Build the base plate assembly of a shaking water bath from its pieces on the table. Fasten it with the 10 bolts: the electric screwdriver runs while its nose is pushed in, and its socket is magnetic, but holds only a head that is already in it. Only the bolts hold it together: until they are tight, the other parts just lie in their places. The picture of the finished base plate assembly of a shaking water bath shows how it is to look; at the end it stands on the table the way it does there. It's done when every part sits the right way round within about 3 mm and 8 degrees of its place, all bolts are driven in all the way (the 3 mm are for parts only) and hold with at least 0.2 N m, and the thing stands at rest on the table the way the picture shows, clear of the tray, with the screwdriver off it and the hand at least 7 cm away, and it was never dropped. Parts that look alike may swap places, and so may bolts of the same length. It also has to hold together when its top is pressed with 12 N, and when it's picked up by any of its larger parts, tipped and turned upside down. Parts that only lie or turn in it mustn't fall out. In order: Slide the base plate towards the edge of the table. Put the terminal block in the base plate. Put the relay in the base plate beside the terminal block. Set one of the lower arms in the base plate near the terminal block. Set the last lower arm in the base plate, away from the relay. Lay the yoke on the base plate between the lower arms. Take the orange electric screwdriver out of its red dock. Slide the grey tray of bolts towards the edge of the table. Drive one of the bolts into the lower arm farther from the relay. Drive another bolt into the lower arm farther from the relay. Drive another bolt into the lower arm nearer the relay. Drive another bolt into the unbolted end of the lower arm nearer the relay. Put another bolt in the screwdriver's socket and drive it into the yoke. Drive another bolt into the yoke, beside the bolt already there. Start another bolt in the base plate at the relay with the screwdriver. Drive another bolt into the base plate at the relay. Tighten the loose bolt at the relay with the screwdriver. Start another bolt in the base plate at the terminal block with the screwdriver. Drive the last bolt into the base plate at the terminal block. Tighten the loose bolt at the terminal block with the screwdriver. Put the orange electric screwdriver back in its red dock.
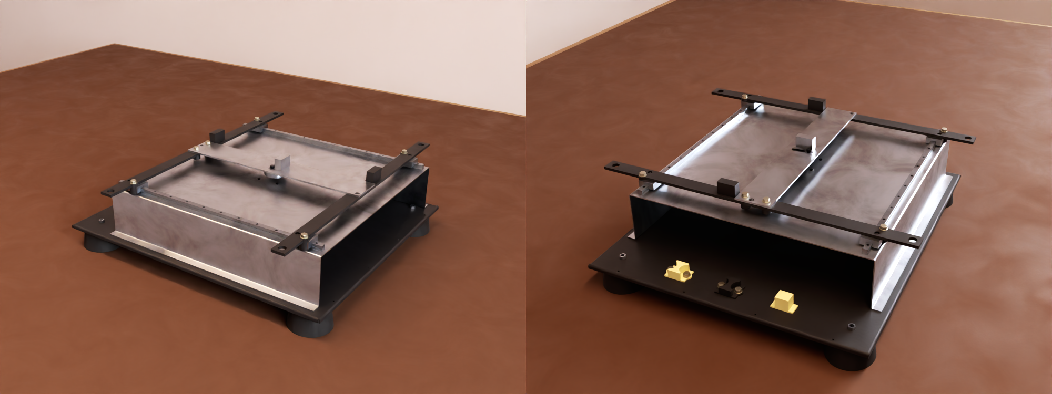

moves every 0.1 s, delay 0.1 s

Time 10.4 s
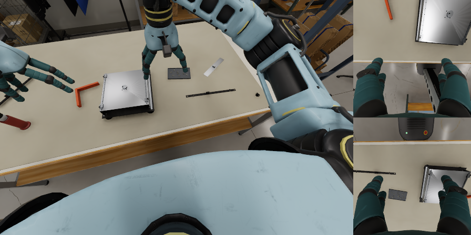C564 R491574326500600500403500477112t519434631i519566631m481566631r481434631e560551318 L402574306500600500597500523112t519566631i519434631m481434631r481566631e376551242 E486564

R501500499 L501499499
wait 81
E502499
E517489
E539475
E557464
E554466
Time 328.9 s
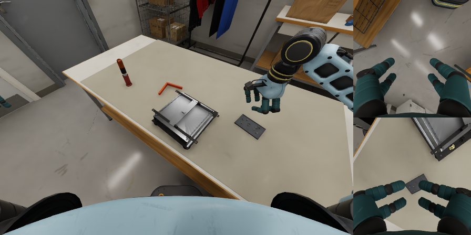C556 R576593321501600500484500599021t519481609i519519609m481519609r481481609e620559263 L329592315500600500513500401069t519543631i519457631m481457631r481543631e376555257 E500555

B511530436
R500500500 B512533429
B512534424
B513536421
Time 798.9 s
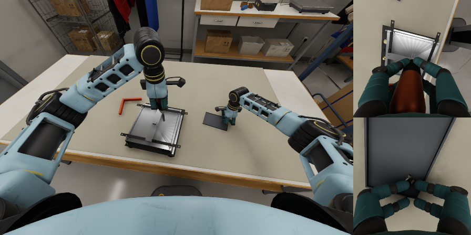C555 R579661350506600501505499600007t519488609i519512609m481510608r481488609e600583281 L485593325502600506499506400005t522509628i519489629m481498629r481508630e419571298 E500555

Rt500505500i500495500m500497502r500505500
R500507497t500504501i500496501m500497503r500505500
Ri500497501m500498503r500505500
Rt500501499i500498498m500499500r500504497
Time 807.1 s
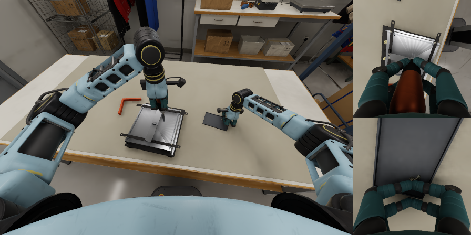C556 R578661346500600500505500600000t519495609i519505608m481504607r481494609e603583277 L485593324502600505499505400005t522509628i519489629m481498629r481508630e419571297 E500555

Rt500498500i500502500m500502500r500498500
Rt500495500i500505500m500505500r500496499
Rt500492500i500508500m500506501r500497499
Rt500494500i500506500m500507502
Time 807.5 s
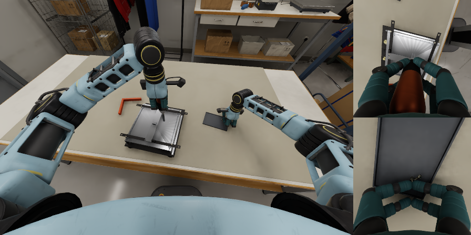C556 R579661346500600500505500600002t519491609i519509608m481507606r481490609e603583277 L485593324502600505499505400005t522509628i519489629m481498629r481508630e419571297 E500555

Rm500506503r500498500
Rm500506503r500499500
Rm500506503
Rt500501500i500500501m500506504
Rm500506504
R498498499
R498494499m500506505
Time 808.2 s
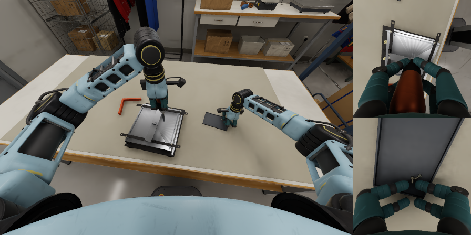C556 R579661346500600500505500600008t519488609i519512609m481511607r481488609e603583277 L485593325502600505499505400005t522509628i519489629m481498629r481508630e419571297 E500555

R498490500
R499489500
R500490499m500500501
R500493499m500497498
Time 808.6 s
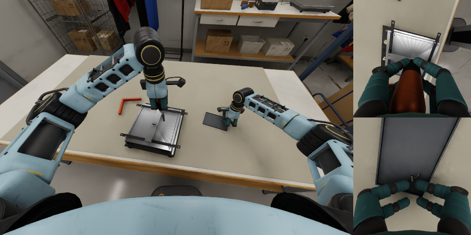C556 R578658346500600500505500600008t519488609i519512609m481516612r481488609e604582276 L485593324502600505499505400005t522509628i519489629m481498629r481508630e419571297 E500555

Rm500496497
R500498499
hold
hold
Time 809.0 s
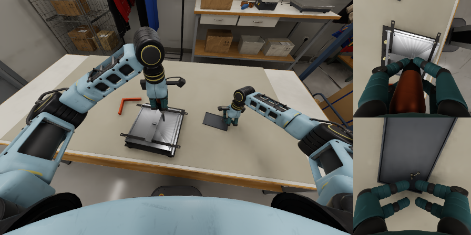C556 R579657346500600500505500600008t519488609i519512609m481513609r481488609e604581276 L485593324502600505499505400005t522509628i519489629m481498629r481508630e419571297 E500555

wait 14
R499501499500500499500
R498503499500500498500
R498507498500500497500
R498510498500500496500
R499511499500500496500
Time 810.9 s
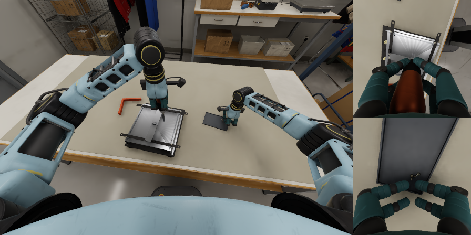C556 R578658346501600500505500600008t519488609i519512609m481512609r481488609e603582277 L485593324502600505499505400005t522509628i519489629m481498629r481508630e419571297 E500555

R499510499
R499508499
R499508498m500501502
Rm500501503
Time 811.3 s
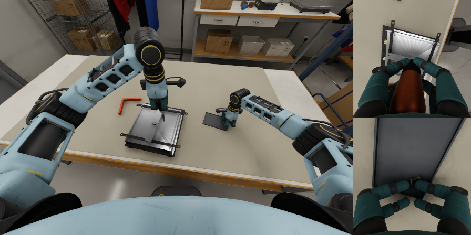C556 R579661347505600500505500600007t519488609i519512609m481511607r481488609e602583278 L485593324502600505499505400005t522509628i519489629m481498629r481508630e419571297 E500555

Rt500503501i500497501m500500504r500504500
Rt500504501i500496501m500498503r500505500
Rr500505500
Rt500504502i500496502m500498504r500505500
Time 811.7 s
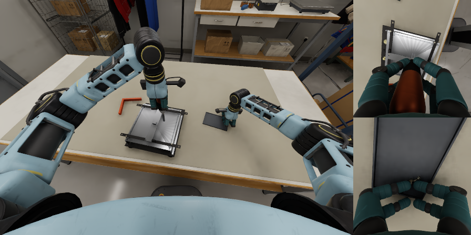C556 R579661347505600500505499600001t519492608i519509608m481509605r481491609e602583278 L485593325502600505499505400005t522509628i519489629m481498629r481508630e419571298 E500555

Rt500503502i500497502m500499504
R501505497i500497502m500498504
Rt500498501i500502501
R501505498t500501500i500499500m500501502r500503498
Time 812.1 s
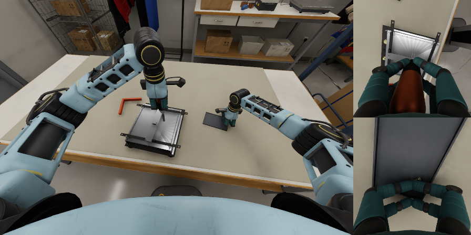C556 R578661347505600500505499600000t518495608i519506608m481506606r481493610e602583279 L485593325502600505499505400005t522509628i519489629m481498629r481508630e419571298 E500555

R500505498t500502499i500497498m500500501r500505496e498498502
R500504498
R500503498
hold
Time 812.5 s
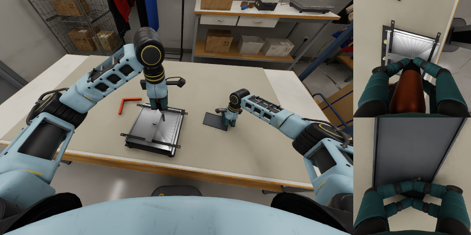C556 R578661347505600500505500600000t518496608i519506608m481506606r481494609e602582279 L485593325502600505499505400005t522509628i519489629m481498629r481508630e419571298 E500555

R500502498
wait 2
R500501498
hold
R500500498m500499501
R500499498
hold
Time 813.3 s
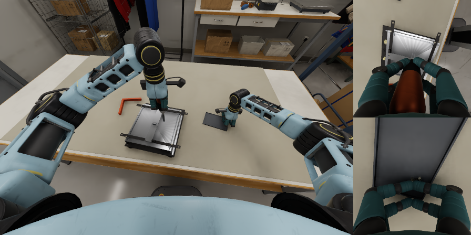C556 R578661346505600500505500600000t518496608i519506608m481506606r481494609e602582278 L485593324502600505499505400005t522509628i519489629m481498629r481508630e419571297 E500555

R500499498
R499498498t500502499i500496498m500498500r500506496
R499497498t500503498i500495497m500497499
Ri500494496r500507495
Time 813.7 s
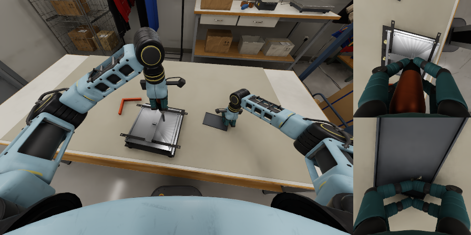C556 R578661346505600500505500600000t519496608i519506608m481506607r481495609e602582278 L485593324502600505499505400005t522509628i519489629m481498629r481508630e419571297 E500555

Rm500496498
Rt500504497i500493495m500495497r500508494
Rm500494497
Rt500505497r500509493
Rt500505496i500492494m500494496r500509492
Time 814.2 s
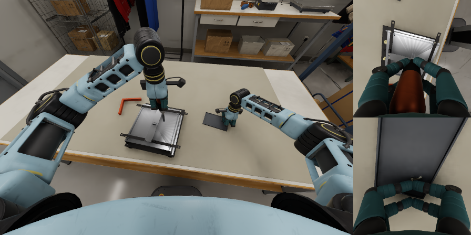C556 R578660346505600500505500600000t519496608i519505608m481506606r481495610e602582278 L485593324502600505499505400005t522509628i519489629m481498629r481508630e419571297 E500555

Ri500491493m500493496
Rt500506495m500493495r500510491
Ri500490492m500492495
Rr500511490
Rt500507494i500489491m500491494r500512489
R500497499
R500494499i500488490
R500490499i500489491
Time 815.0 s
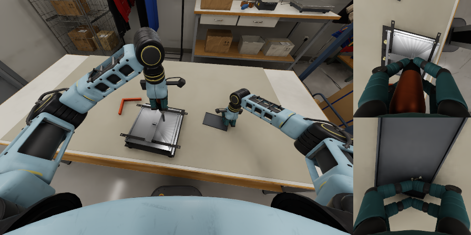C556 R578660346505600500505500600000t519496608i519505608m481505606r481495609e602582278 L485593324502600505499505400005t522509628i519489629m481498629r481508630e419571297 E500555

R500487499m500492495r500511490
R500485499t500506495i500490492
R500484499m500493495r500510491
R500487499
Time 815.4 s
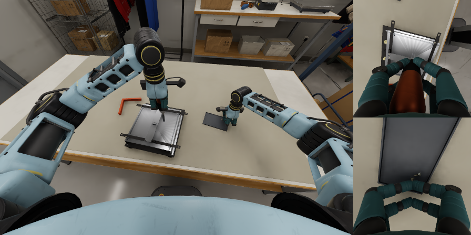C556 R578656346505600500505500600000t519496608i519505608m481505606r481495609e604580277 L485593324502600505499505400005t522509628i519489629m481498629r481508630e419571297 E500555

R500491499i500491492
hold
Rm500493496
Ri500491493
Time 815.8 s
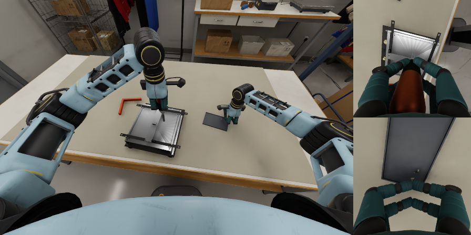C556 R579653346505600500505500600000t519496608i519505608m481505606r481495609e604579277 L485593324502600505499505400005t522509628i519489629m481498629r481508630e419571297 E500555

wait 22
Rt500506496
hold
hold
hold
R499497498
R499493498
R497488496
R493483491
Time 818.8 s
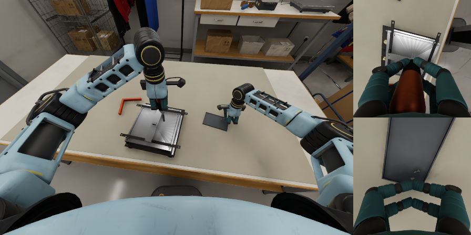C556 R578653346505600500505500600000t519496609i519505609m481505606r481495609e605579277 L485593324502600505499505400005t522509628i519489629m481498629r481508630e419571297 E500555

R489481483
R484483474500499501500
R478487465
R471492454500499502500
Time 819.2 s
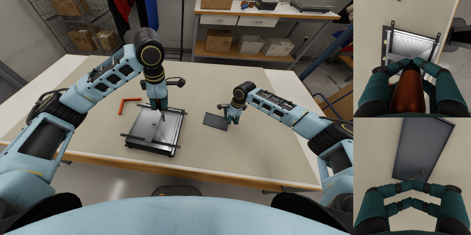C556 R575647341505600501505499600000t519496609i519505609m481505606r481495609e608577274 L485593324502600505499505400005t522509628i519489629m481498629r481508630e419571297 E500555

R466496448499499502500i500491492
R465497445499498502500
R466496447499498503500e509498488
R467495452499499504500
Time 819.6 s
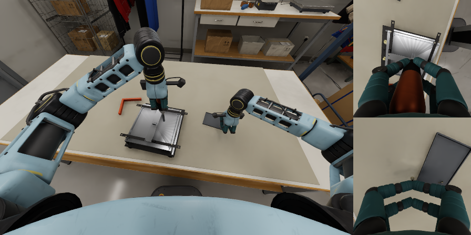C556 R565645325503600501503499600000t519496609i519505609m481505606r481495609e613577268 L485593324502600505499505400005t522509628i519489629m481498629r481508630e419571297 E500555

R470496459499499506500
R476496469499499508500
R482496479499499511500 L500498498
R486497489499500514500 L503499497500500499500e499496500
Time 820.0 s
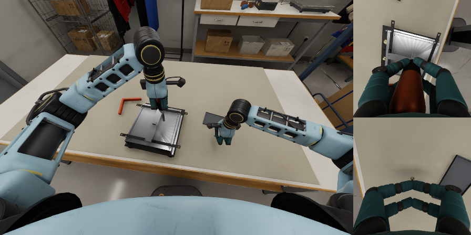C556 R553643310496600502501499600000t519496609i519505609m481505606r481495609e616576263 L485593324502600505499505400005t522509628i519489629m481498629r481508630e419571297 E500555

R489498495499500516500 L506499496500500498500
R490499498499500517500 L511500493500500495500e496492500
R490499499500500518500 L516501490500500493500e495491500
R490499500500500518500 L520500488500500491500e494490500
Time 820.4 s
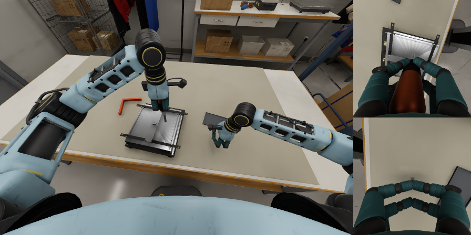C556 R549643309480598501501500600000t519496609i519505608m481505606r481495609e618575260 L487594324504600505499505400005t522509628i519489629m481498629r481508630e419570297 E500555

R490498499500500518500t500504497i500492494m500495497r500508493 L522500487500500490500e495491500
R490499500500500518500t500502498i500495496m500498499r500505495 L524501486500500488500e496495500
R490499499500500518500t500501499i500497497m500499500r500504497 L525501485500500488500
R490500500500500518500 L525502485500500488500
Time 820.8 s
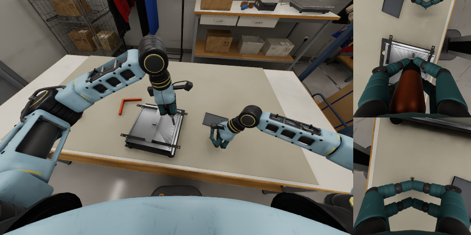C556 R545643309459591500501500600000t519496609i519505608m481506606r481495610e620574256 L495595320515599505500505400005t522509628i519489629m481498629r481508630e417567298 E500555

R490500500500500518500 L525502484500500488500
R490500500501500518500 L525502484500500488500
R490500499501500517500 L525502484500500488500
R491500498500500517500 L524502484500500488500
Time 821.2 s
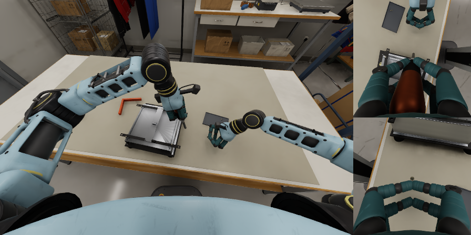C556 R541642309439579500501500600000t519496608i519505608m481506607r481495610e621574252 L505596314530595505501505400005t521510628i519489629m481498629r481508630e419571297 E500555

R491500499500500517500 L522503486500500489500
R490501500500500518500 L520505488500500491500
R490501500500500518500i500496498r500505496 L517508490500500493500
R490501499500501518500t500503499m500497499 L513511494
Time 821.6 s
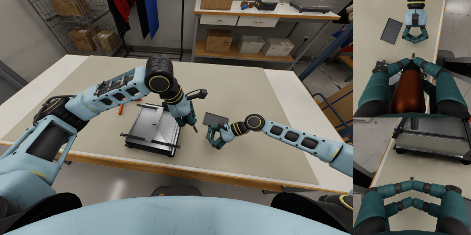C556 R538642309425567500501500600000t519496608i519505608m481506607r481495610e621576251 L513598310540591505501505400004t521510628i519489629m481498629r481508630e420574297 E500555

R491500498500501517500t500503498i500495497m500496498r500506495 L509512496
R491499499501501515500r500507494 L506512498
R492498499501500512500t500504497i500494496m500495498r500508494 L504509499
R494497499500500508500i500493495m500494497 L502506499
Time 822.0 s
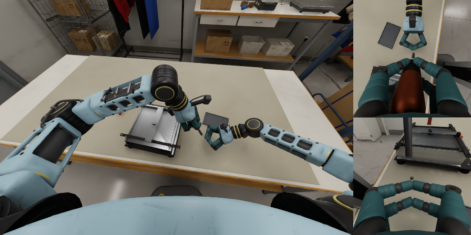C556 R535642309413550501501500600000t519496609i519505609m481506607r481495610e619581250 L517602309543590505502505400004t521510628i519489629m481498629r481508630e421577296 E500555

R496497499500500505500r500509493 L501503498
R497497499t500503498i500495497m500497499r500506495
R497497498t500502499i500496498m500498500r500505496
hold
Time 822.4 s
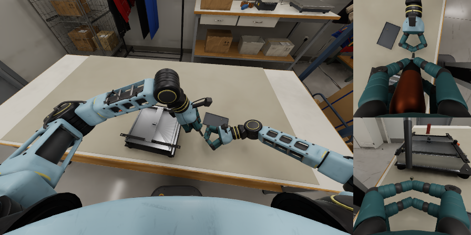C556 R533641309410543501501500600000t519496609i519505609m481506607r481495610e618583250 L518604308543590505502505400004t521510628i519489629m481498629r481508630e422578296 E500555

hold
R499499499t500503498i500496497m500497498
Ri500495497m500496498r500506495
Rt500504497i500494496m500495497r500507494
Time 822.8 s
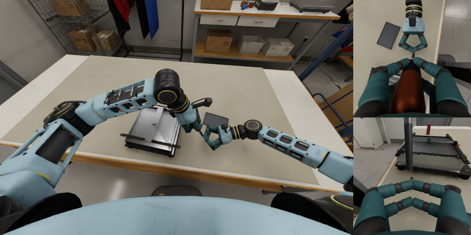C556 R533641309410543501501500600000t519496609i519505609m481506608r481495610e618583250 L518604308543590505501505400004t521510628i519489629m481498629r481508630e422578296 E500555

Ri500494495r500508494
Ri500493495m500494497
Rt500503498i500496497m500497499r500506496
Rr500505496
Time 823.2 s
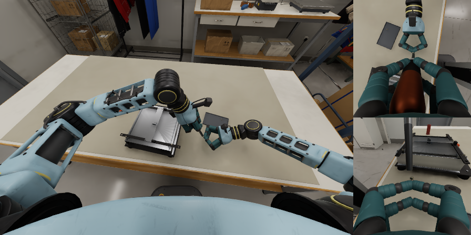C556 R533640309410543501501500600000t519496609i519505609m481506607r481495610e618583250 L518604308543590505502505400004t521510628i519489629m481498629r481508630e422578296 E500555

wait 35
R498498497500500501500
R497496495
R497495495500500501500
R497495497
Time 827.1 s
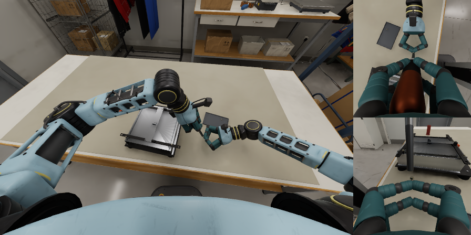C556 R532640308409542501501500600000t519496609i519505609m481506608r481495611e619583249 L518604308543590505502505400004t521510628i519489629m481498629r481508630e422578296 E500555

R497494499
R497494499
R498495499
R498496499
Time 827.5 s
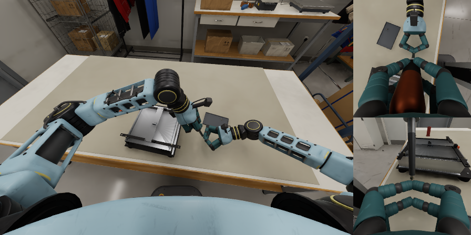C556 R532638308409542501501500600000t519496609i519505609m481506608r481495611e619582249 L518604308543590505502505400004t521510628i519489629m481498629r481508630e422578296 E500555

R498496499
hold
R498497499
R498497499
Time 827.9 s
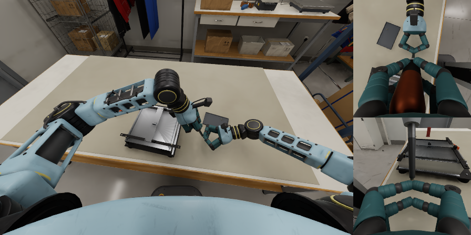C556 R531637308409542501501500600000t519496609i519505609m481506608r481495611e619582249 L518604308543590505502505400004t521510628i519489629m481498629r481508630e422578296 E500555

R498497499
R498497498
R498498499
L499500499
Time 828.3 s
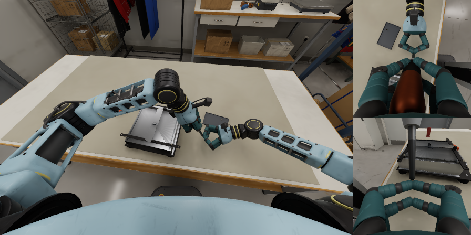C556 R531637308409542501501500600000t519496609i519505609m481506608r481495611e619581249 L518604308544590505502505400004t521510628i519489629m481498629r481508630e422578296 E500555

hold
R498499499
hold
R498498499
R498498499
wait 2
R498498499
hold
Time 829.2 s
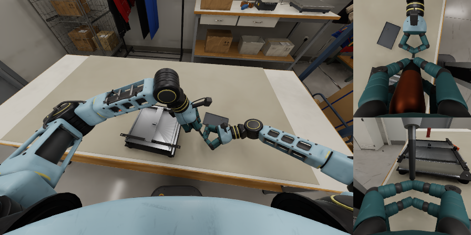C556 R531637308409541501501500600000t519496609i519505609m481506608r481495611e619582249 L518604309543590505502505400004t521510628i519489629m481498629r481508630e422578296 E500555

R498497500
Rr500506495
Rm500496498
Rt500504497i500494496r500507494
Rm500495497
hold
Rr500508494
Ri500493495
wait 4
R498498499
R497498500
R496497499
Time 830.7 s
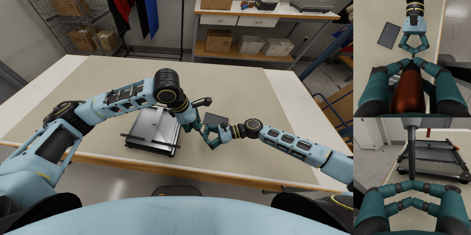C556 R530636308409542501501500600000t519496609i519505609m481506608r481495611e619582249 L518604309543590505502505400004t521510628i519489629m481498629r481508630e422578296 E500555

R496497499
hold
hold
R499499499i500495496m500496498r500506494
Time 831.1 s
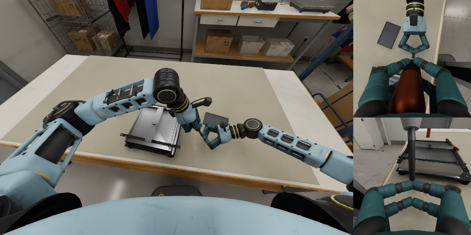C556 R530636308409541501501500600000t519496609i519505609m481506608r481495611e619582250 L518604309543590505502505400004t521510628i519489629m481498629r481508630e422578296 E500555

R500500499
Ri500494496r500507494
R499500500m500495497
Rr500508494
hold
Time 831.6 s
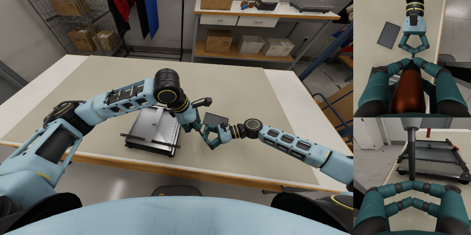C556 R530636308409541501501500600000t519496609i519505609m481506608r481495610e619582250 L518604309543590505502505400004t521510628i519489629m481498629r481508630e422578296 E500555

R499499499
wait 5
Ri500494495
R499500499t500502497i500496496m500497498r500505494
R501500499t500496499i500502499m500503500r500498497
R501500498t500490500i500509500m500508501r500491498
Rt500490501i500510501m500509502r500491499
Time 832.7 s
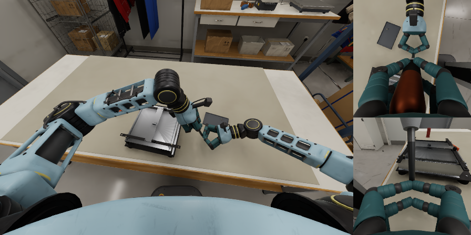C556 R530637308409541501501500600000t519495608i519505608m481506607r481494610e619582250 L518604309543590505502505400004t521510628i519489629m481498629r481508630e422578296 E500555

R500500498t500492501
Rt500497500
R500502499
R501503499r500499500
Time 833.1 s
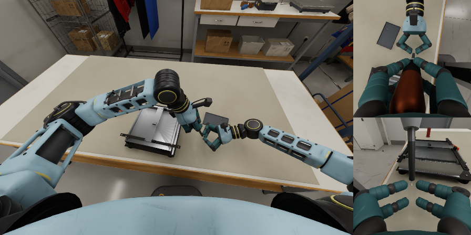C556 R531637308409542501501500600013t519485609i519514609m481515609r481486609e619582249 L518604308543590505501505400004t521510628i519489629m481498629r481508630e422578296 E500555

R502506499
R503508499
R503510499
R503509499
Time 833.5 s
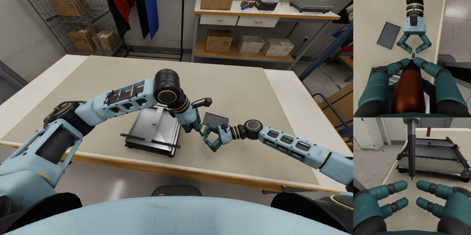C556 R532639308409542501501500600013t519485609i519515609m481515609r481485609e619583249 L518604309543590505502505400004t521510628i519489629m481498629r481508630e422578296 E500555

R502506499
hold
hold
R499500498
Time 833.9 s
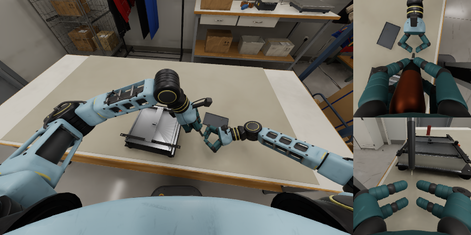C556 R533641308409541501501500600013t519485609i519515609m481515609r481485609e618584249 L518604309543590505501505400004t521510628i519489629m481498629r481508630e422578296 E500555

hold
hold
R499499499
hold
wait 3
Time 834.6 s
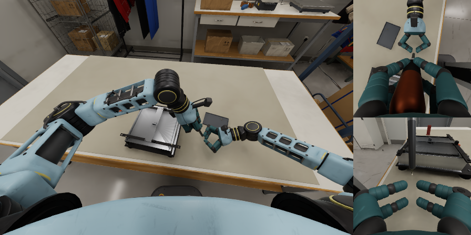C556 R533641308409542501501500600013t519485609i519515609m481515609r481485609e618584249 L518604309543590505502505400004t521510628i519489629m481498629r481508630e422578296 E500555

hold
hold
hold
hold
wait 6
